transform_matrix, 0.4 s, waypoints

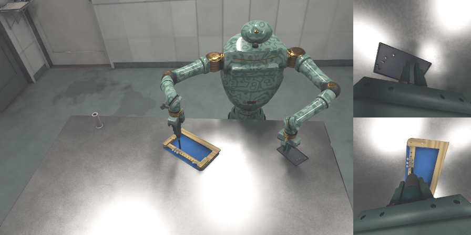R 546 -452 197, 0 -1 -100, -94 33 0, 35. L 557 146 31, 0 0 -100, -73 -69 0, 11. Base. Camera 1646 -252 1282, -74 -13 -66, -8 99 -11
right matrix: -0.331 -0.944 -0.003 0.546 -0.944 0.331 -0.012 -0.452 0.012 -0.002 -1.000 0.197; gripper: 0.035
left matrix: 0.688 -0.726 0.001 0.557 -0.726 -0.688 0.004 0.146 -0.002 -0.004 -1.000 0.031; gripper: 0.011
base: 0.000 0.000 0.000

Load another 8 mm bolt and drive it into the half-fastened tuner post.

right matrix: -0.331 -0.944 -0.002 0.546 -0.943 0.331 -0.012 -0.452 0.012 -0.002 -1.000 0.198; gripper: 0.025
left matrix: 0.688 -0.726 0.000 0.557 -0.726 -0.688 0.004 0.145 -0.003 -0.003 -1.000 0.047
